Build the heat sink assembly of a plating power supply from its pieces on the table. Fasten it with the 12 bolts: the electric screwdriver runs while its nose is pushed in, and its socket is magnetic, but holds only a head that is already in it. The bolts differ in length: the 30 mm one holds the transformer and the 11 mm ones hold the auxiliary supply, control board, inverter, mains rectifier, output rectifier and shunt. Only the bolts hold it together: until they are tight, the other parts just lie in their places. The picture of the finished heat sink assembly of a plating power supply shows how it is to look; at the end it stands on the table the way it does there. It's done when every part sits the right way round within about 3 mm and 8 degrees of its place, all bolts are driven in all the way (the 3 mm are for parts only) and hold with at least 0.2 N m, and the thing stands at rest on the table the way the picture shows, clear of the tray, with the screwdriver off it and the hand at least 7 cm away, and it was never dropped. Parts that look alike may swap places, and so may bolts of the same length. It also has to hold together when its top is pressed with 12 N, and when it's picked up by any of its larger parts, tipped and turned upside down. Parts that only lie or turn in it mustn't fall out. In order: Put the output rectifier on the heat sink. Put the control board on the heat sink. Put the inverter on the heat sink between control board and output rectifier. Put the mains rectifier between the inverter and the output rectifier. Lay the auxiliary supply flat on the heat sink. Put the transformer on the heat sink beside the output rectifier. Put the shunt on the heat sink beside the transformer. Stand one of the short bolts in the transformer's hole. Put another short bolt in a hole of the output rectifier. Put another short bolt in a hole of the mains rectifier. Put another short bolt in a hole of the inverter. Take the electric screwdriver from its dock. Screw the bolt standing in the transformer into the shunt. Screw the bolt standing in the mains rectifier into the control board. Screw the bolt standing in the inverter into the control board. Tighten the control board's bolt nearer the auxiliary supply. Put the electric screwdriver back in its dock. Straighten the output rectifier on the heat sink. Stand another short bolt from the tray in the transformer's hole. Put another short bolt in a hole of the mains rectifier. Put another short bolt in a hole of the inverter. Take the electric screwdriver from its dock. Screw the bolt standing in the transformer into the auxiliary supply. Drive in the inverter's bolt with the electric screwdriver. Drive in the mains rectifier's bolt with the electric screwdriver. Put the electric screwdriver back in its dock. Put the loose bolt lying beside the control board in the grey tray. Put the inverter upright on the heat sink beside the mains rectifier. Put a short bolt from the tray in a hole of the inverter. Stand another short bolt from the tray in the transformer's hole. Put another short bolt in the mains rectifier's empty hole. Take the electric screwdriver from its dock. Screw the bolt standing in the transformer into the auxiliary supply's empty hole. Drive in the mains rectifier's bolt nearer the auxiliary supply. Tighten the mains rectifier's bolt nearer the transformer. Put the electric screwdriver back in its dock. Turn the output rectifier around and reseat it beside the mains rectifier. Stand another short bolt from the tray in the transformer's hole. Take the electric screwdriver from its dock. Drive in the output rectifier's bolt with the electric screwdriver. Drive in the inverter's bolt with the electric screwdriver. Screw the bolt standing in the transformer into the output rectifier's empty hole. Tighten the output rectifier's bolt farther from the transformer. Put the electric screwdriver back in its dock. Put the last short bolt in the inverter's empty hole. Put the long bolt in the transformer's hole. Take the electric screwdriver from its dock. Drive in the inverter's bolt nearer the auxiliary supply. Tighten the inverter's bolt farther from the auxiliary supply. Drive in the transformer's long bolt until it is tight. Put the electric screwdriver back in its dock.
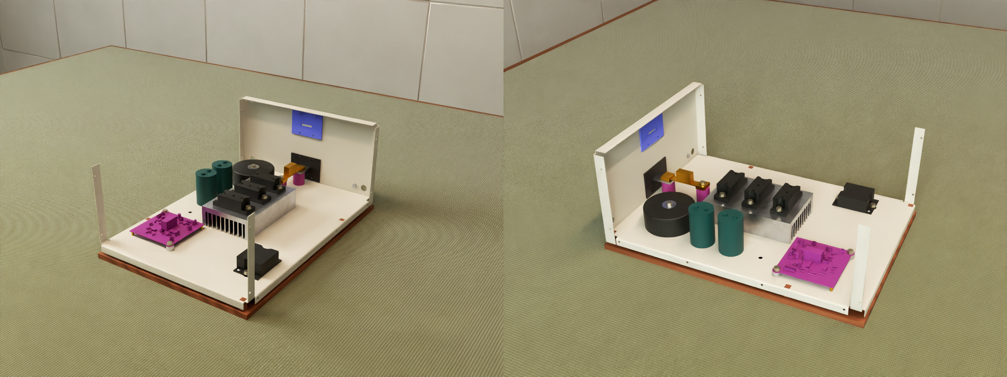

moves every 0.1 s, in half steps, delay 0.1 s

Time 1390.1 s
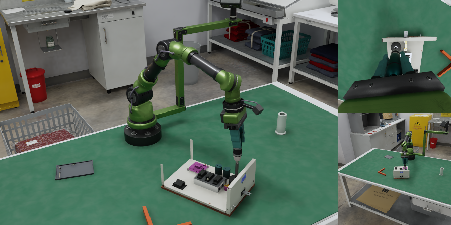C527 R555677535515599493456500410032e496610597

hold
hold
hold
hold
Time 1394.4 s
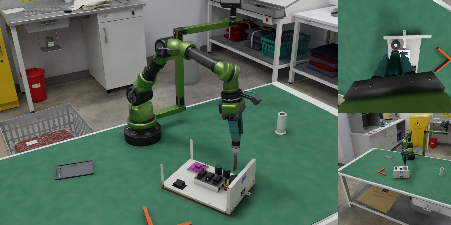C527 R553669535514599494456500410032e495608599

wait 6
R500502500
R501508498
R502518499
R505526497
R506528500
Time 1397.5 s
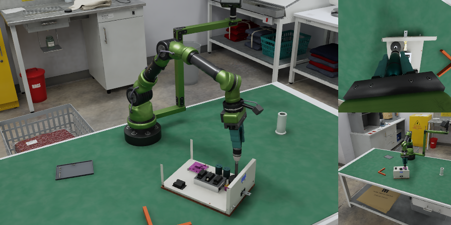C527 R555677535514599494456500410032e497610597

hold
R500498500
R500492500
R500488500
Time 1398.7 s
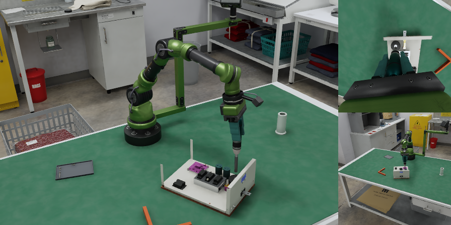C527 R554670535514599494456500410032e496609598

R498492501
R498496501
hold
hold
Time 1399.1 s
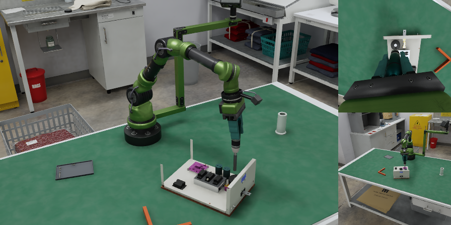C527 R553668535514599493456500410032e495608599

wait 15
R502498501
hold
hold
hold
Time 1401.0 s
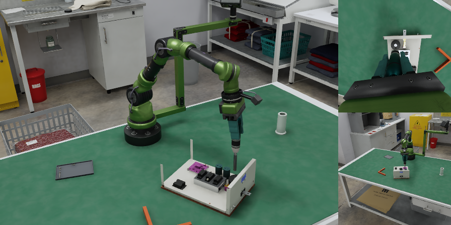C527 R553669535514599494456500410032e495608599

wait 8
R500500500
R500506500
R502514499
R505524497
R507528498
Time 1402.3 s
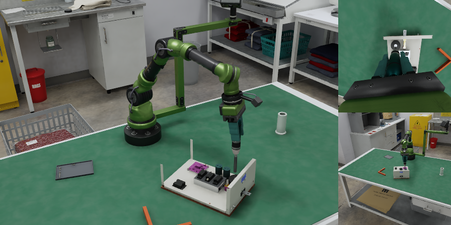C527 R554671535514599493456500410032e495608599

R505524497
R503516497
R501508498
hold
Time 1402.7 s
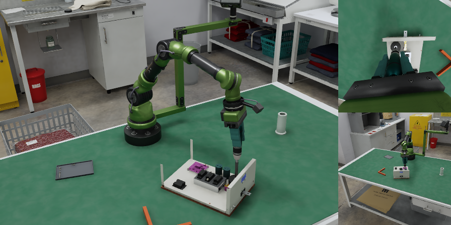C527 R555676534514599494456500410032e497610598

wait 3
R500500500
R498502499
R498504499
R500502500
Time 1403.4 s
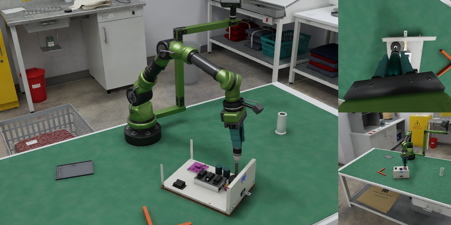C527 R555676534514599494456500410032e497610597

hold
R500500500
hold
R500500500
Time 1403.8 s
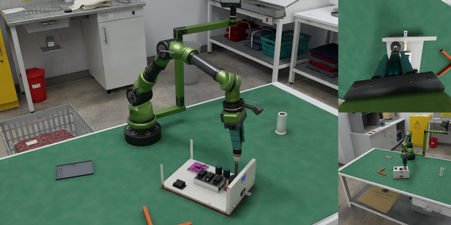C527 R555677534514599494456500410032e497610597

hold
hold
hold
Re508502507
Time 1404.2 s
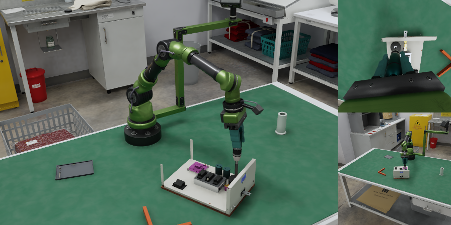C527 R555677534514599494456500410032e497610597

hold
hold
R500498500
R498494499
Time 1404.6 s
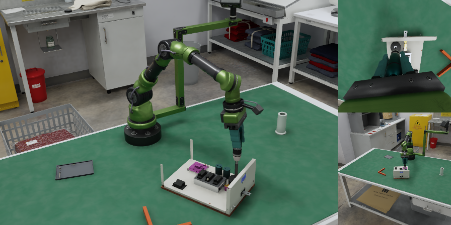C527 R555677534514599494456500410032e498610598

R498490499
R500482500
R500476500
R498474499
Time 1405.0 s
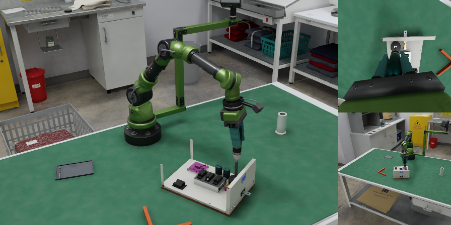C527 R555675535514599494456501410032e497610598

R498474501
R498478501
R495484503
R495490503
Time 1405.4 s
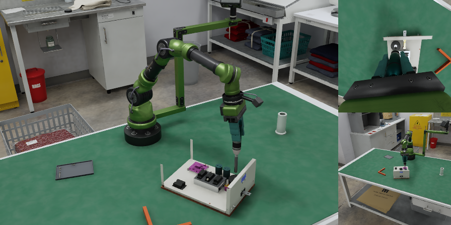C527 R554670535514599494456500410032e497609599

R495492503
R496494501
hold
hold
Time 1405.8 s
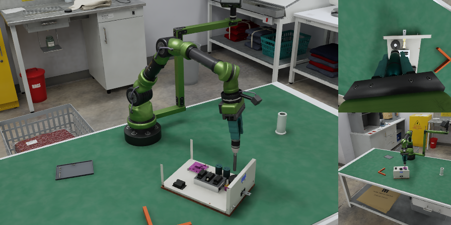C527 R553669535514599493456500410032e496608600

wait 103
R501496502
hold
hold
R500496500
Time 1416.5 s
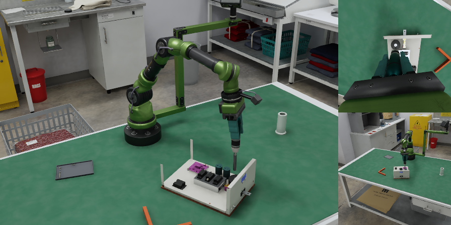C527 R553668535514599494456500410032e496608600

hold
hold
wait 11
R500502500
R502508499
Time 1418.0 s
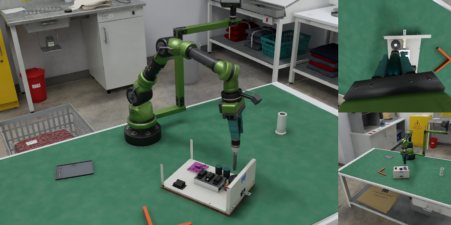C527 R553668535514599494456500410032e496608600

R505516497
R505528497
R506532495
R505526497
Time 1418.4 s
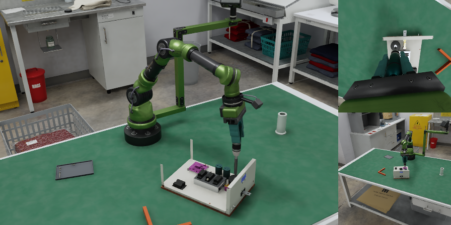C527 R554673535514599494456500410032e497609599

R502514499
hold
hold
R500498500
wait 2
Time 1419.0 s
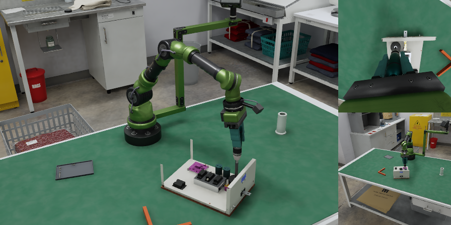C527 R555676534514599494456500410032e498610598

R500500500
R500504500
R499506502
R499504502
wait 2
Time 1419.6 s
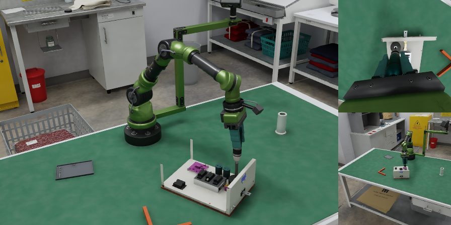C527 R555677535514599493456500410032e498610599

hold
hold
hold
hold
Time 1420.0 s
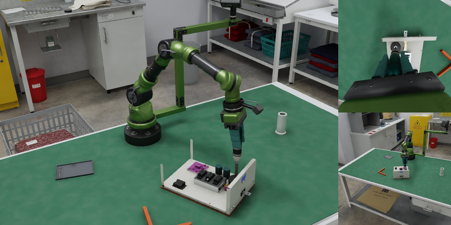C527 R555677535514599493456500410032e498610599

hold
hold
R501500498
R501502498
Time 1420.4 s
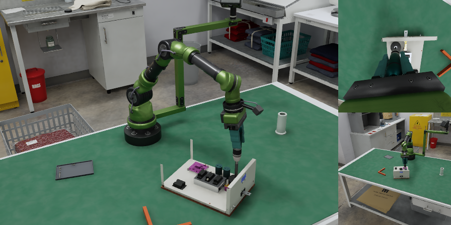C527 R555677535514599494456501410032e498610598

R501504498
R501504498
hold
hold
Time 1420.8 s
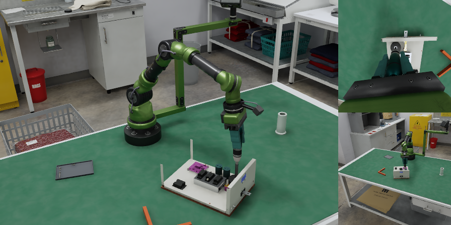C527 R555677534514599494456501410032e498610598

hold
R501504498
hold
R500506500
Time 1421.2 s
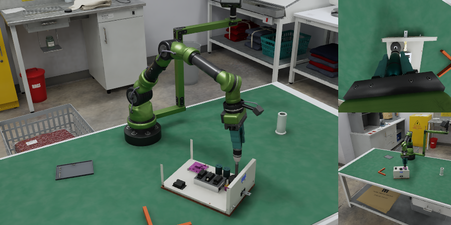C527 R555677534514599494456501410032e498610598

hold
R501504502
R499504502
hold
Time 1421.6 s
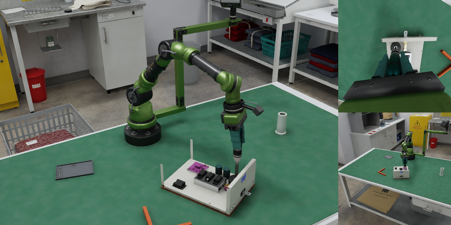C527 R555677534514599493456500410032e498610598

hold
R498504499
hold
hold
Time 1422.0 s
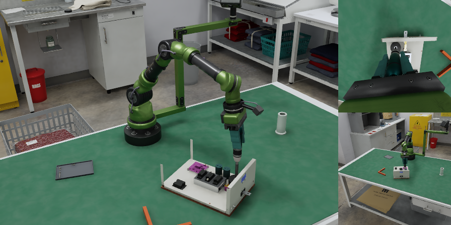C527 R555677534514599493456500410032e498610598

R501504498
hold
R500502500
R499498502
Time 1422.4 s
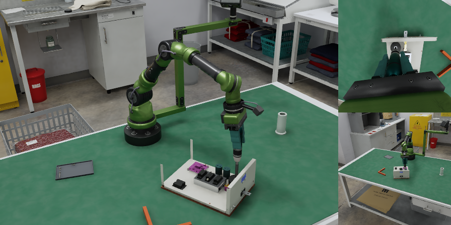C527 R555677534514599494456501410032e498610598

hold
hold
hold
hold
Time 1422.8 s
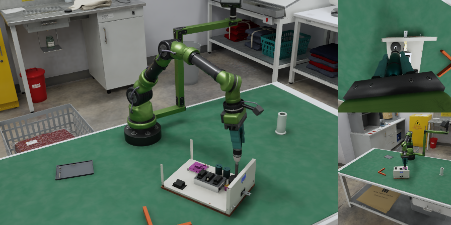C527 R555677534514599494456500410032e498610598

hold
hold
hold
R500496500
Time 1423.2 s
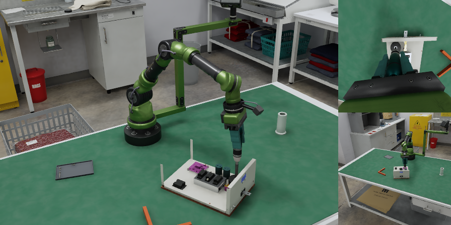C527 R555677534514599494456500410032e498610598

hold
R500490500
R500484500
R500478500
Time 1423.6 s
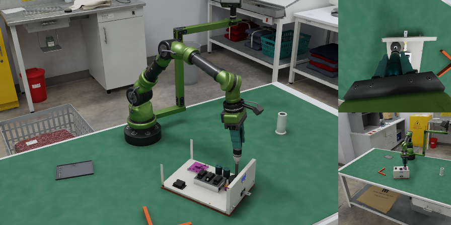C527 R555677534514599494456500410032e498610598

R499474502
R499474502
R498476501
R496480501
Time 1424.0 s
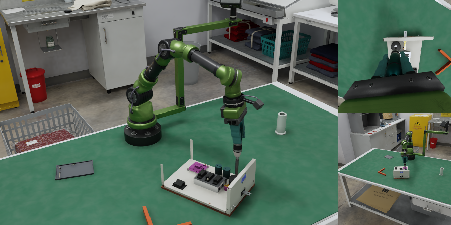C527 R555672535514599493456500410032e498609599

R496484501
R495490503
R495492503
hold
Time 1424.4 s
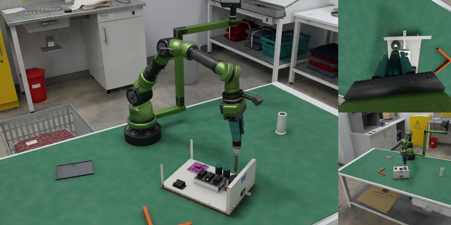C527 R554669535514599493456500410032e497609599

hold
hold
R500498500
hold
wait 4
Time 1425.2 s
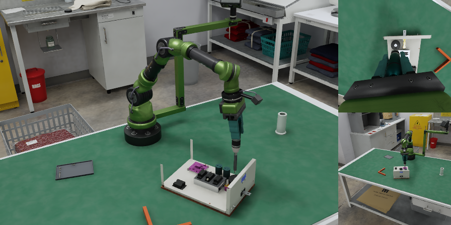C527 R554668535514599494456500410032e496608600

hold
hold
hold
hold
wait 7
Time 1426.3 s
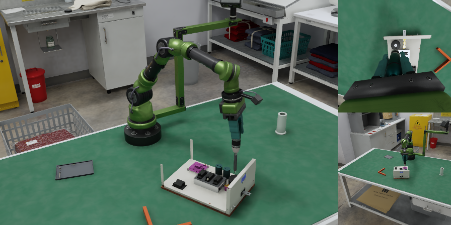C527 R554668535514599494456500410032e496608600

hold
hold
hold
hold
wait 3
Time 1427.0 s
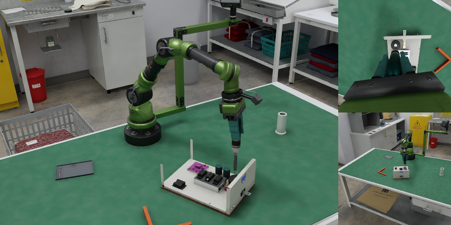C527 R554668535514599494456500410032e496608600

hold
hold
hold
hold
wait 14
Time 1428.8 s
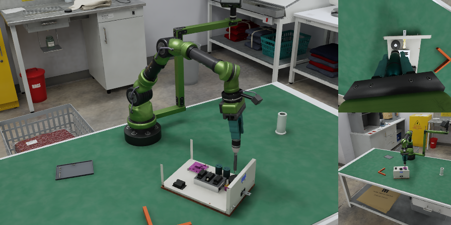C527 R554668535514599494456500410032e496608600

hold
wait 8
R498498499
R488496498
R476492497
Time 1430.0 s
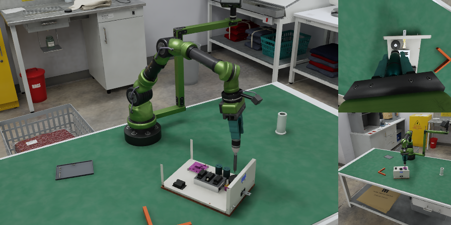C527 R553668535514599494456500410032e496608600

R455486497501502498500
R436484497
R421484497
R416488496
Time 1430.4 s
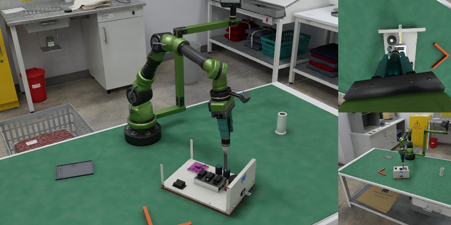C527 R542666534515599494455501411032e491604602

R411494496
R409500496
R412510494
R416520494
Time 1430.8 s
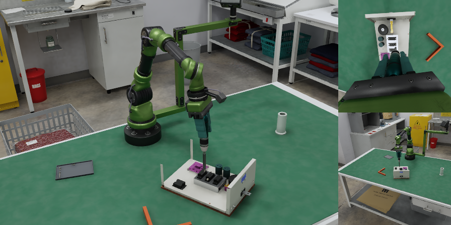C527 R523665533515599493455501411032e482599606

R423528493
R433532494
R453528496
R470518497
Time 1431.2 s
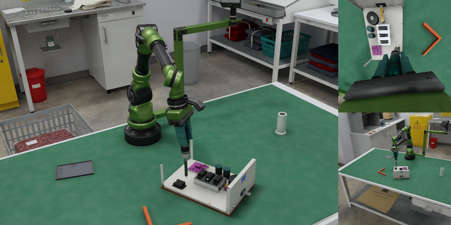C527 R508672532515599494455501411032e476597608

R485508500
hold
hold
hold
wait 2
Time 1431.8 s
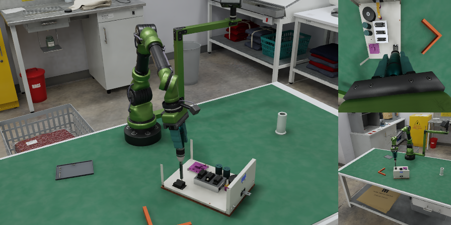C527 R505674532515599494455501411032e475597608

hold
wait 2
R500502500
R502506499
R504512499
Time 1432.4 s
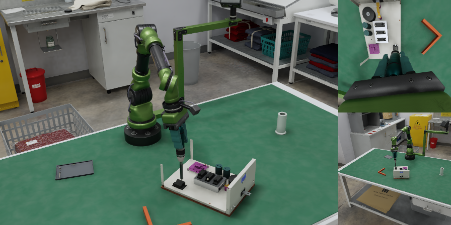C527 R505674532515599494455501411032e475597608

R504518499
R505520497
R505514497
R502508499
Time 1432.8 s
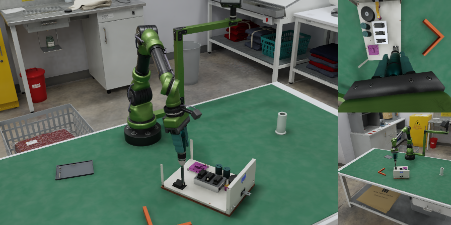C527 R506678532515599494455501411032e476598607

hold
hold
hold
hold
R500498500
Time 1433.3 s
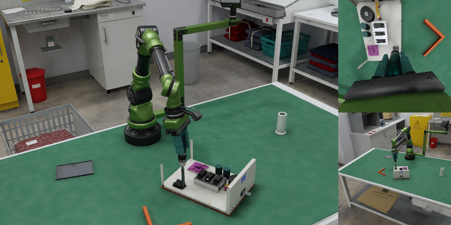C527 R507679531515599494455501411032e477598606

R500502500
R500504500
R500506500
hold
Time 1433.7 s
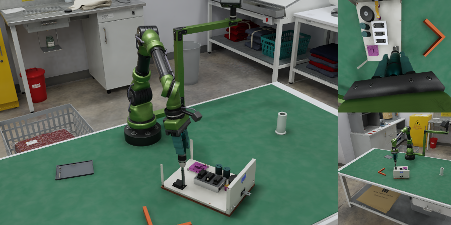C527 R507680531515599494455501411032e477598606

R500504500
R500506500
R500508500
hold
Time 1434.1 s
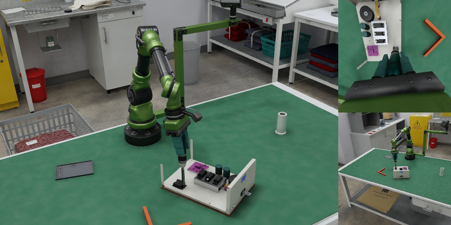C527 R507680531515599494455501411032e477598606

R500504500
R500502500
hold
hold
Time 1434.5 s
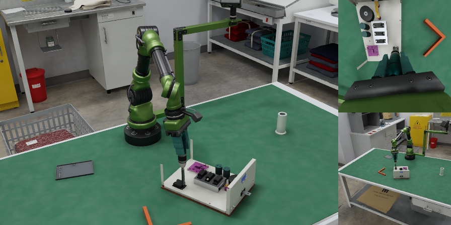C527 R507680531515599494455501411032e477598606

hold
hold
hold
hold
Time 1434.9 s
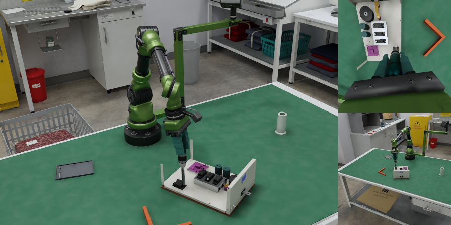C527 R507680531515599494455501411032e477598606

hold
R500502500
hold
R502502501
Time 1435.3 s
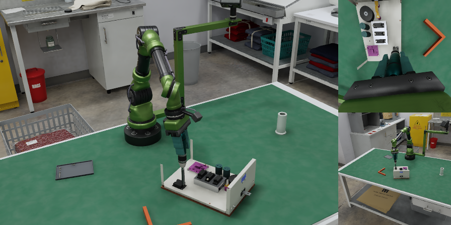C527 R507680531515599494455501411032e477598606

hold
R502500501
hold
hold
